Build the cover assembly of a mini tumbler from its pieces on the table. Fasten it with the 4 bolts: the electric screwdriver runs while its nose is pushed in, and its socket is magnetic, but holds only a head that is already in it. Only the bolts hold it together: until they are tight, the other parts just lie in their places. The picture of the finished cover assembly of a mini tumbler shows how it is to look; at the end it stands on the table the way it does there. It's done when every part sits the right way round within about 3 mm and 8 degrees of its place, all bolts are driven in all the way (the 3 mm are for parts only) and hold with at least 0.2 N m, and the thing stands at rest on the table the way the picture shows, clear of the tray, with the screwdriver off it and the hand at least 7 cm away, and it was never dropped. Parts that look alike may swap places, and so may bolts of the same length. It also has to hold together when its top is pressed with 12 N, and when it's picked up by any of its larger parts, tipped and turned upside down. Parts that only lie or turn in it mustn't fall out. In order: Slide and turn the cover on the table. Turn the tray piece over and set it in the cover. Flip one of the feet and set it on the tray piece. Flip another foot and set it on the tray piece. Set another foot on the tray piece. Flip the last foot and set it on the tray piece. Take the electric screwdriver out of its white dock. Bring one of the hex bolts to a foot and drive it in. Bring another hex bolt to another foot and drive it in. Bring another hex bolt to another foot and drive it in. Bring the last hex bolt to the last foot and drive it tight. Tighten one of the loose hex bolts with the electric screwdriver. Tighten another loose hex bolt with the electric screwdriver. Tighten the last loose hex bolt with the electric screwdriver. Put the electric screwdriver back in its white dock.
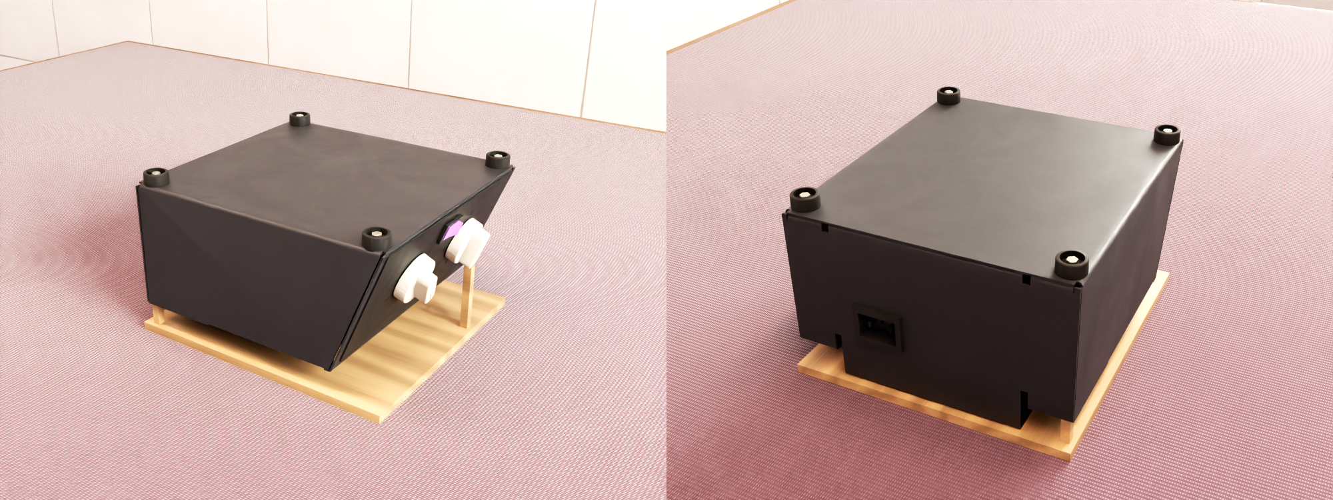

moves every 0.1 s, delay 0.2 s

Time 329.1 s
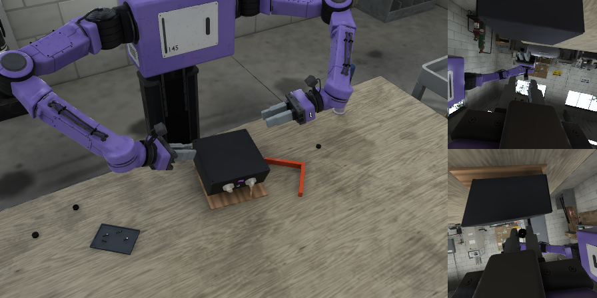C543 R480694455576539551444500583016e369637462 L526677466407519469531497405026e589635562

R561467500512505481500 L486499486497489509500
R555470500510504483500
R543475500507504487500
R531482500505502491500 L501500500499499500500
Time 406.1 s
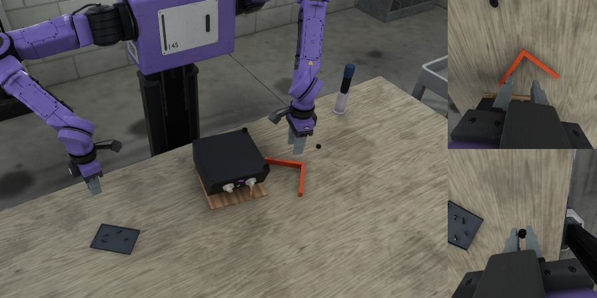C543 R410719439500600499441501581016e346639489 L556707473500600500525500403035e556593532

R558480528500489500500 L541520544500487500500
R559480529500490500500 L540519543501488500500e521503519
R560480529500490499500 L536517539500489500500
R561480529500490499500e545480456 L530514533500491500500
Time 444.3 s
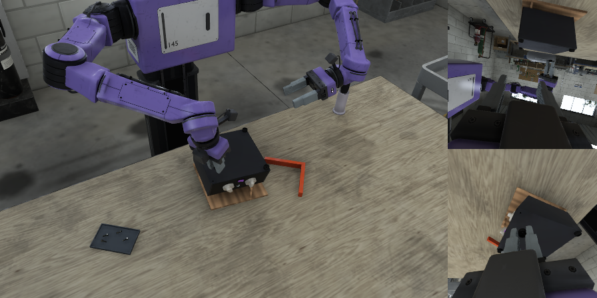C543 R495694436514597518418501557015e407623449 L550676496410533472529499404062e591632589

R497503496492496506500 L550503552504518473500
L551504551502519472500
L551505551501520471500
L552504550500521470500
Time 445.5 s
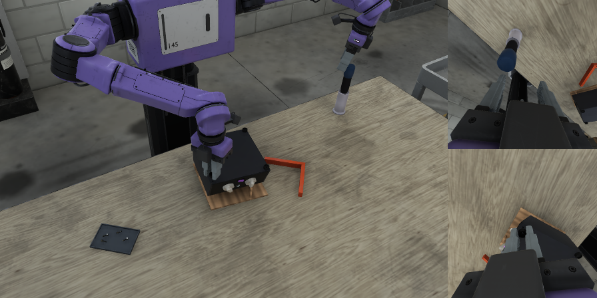C543 R492696432500600500413500550015e413619449 L602678547483598505461498408062e580638619

L512500508
L505500502499502497500
hold
hold
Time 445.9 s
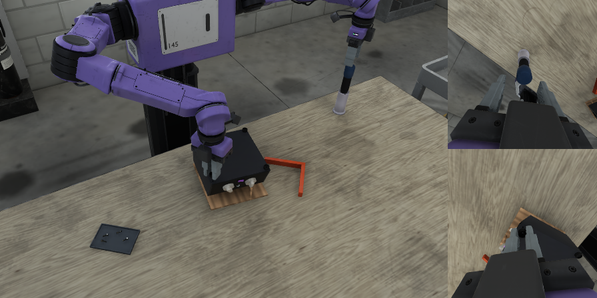C543 R492696433500600500414500550015e413619449 L609678553499600500450500413062e575644626

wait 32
R500502500
R500506501
R500511502
R501514502
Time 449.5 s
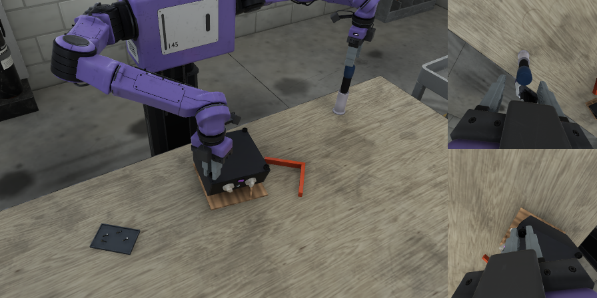C543 R492696432500600500414500550015e413619449 L609678552499600500450500413062e574644626

R502514502
R501511501
R500507501
R500505501
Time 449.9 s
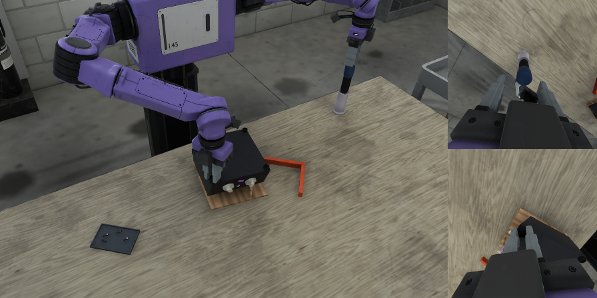C543 R493700433500600501413500550015e414620449 L609678552499600500450500413062e574644626

R500503501
hold
hold
L500500500
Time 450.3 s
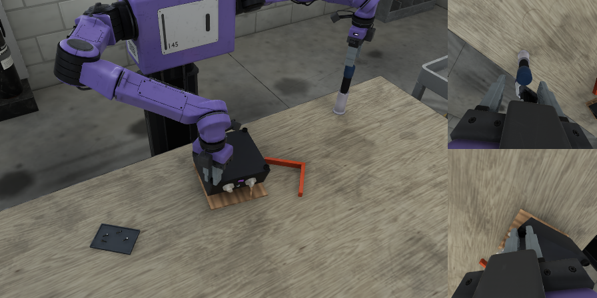C543 R493702433500600500414500550016e415621449 L609678553499600500450500413062e574644626

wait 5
R500502500500500500515
R500502500500500500511
R500501500
hold
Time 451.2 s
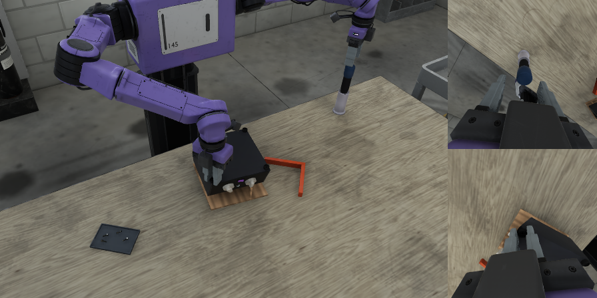C543 R493703433500600500414500550030e415621449 L609678553499600500450500413062e574644626

R500498501
R499493500e497500500
R499487499
R499482497
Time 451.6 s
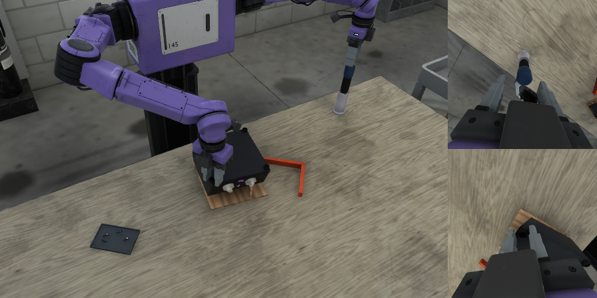C543 R493703433500600500414500550026e415621449 L609678553499600500450500413062e574644626

R499482497
R499488497
hold
R500499499
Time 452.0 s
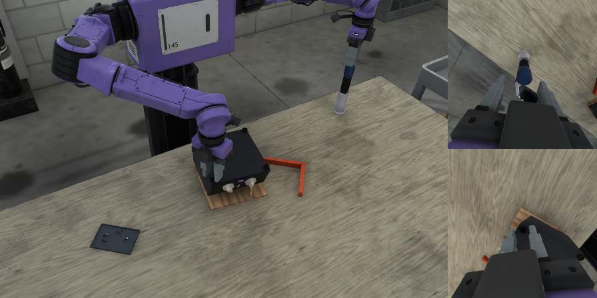C543 R492697433500600500413500550026e414619449 L609678553499600500450500413062e574644626

hold
hold
hold
hold
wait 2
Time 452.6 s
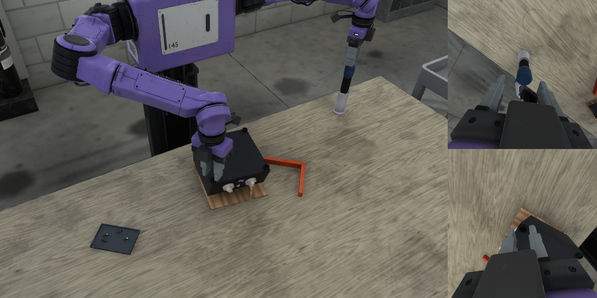C543 R492696432500600500414500550026e414619449 L609678553499600500450500413062e574644626

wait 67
L500502500
L500505500
L500512499500500500503
L499521498
L499530498500500500489
L499536498
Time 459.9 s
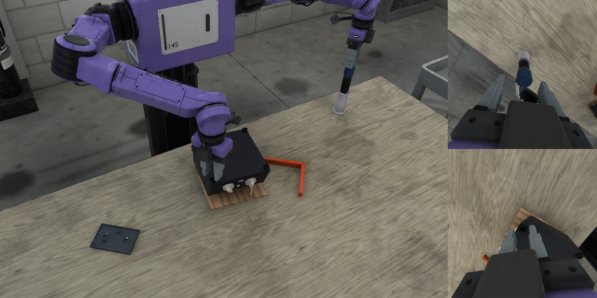C543 R492696432500600500414500550026e414619449 L609680552499600500450500413065e574645626

L500536499500500500496
L500533500
L500527500e497509501
L500518500
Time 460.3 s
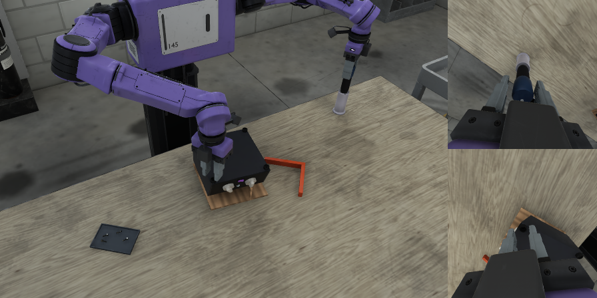C543 R493696432500600500414500550026e414619449 L609692552499600500450500413050e573647627

L500510499
hold
hold
hold
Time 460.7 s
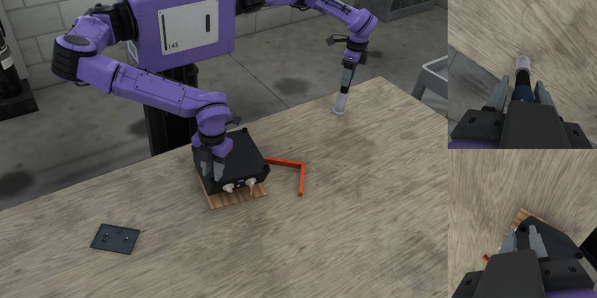C543 R493696432500600500414500550026e414619449 L609699552499600500450500413050e573649627

L500500500500500500460
L500500500500500500460
L500500500500500500466
hold
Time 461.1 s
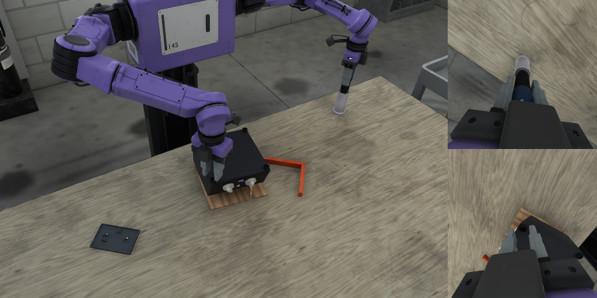C543 R492696432500600500414500550026e414619449 L609699551499600500450500413034e573649627

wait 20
R500496500 L500497501
R500490500 L500490501e500490500
R500482500 L500481501e500481500
R499478501 L499476500e500475500
R499482501 L499480500
